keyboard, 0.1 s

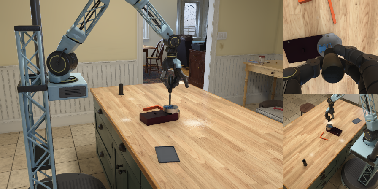R 184 382 1612, 3 99 10, 96 -5 26, 16, tips 0 -21 175, 30 14 178, 0 18 177, -30 95 176. Camera 1362, 0 26 96, 100 0 0

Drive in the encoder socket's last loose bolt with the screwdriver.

> f1 x15
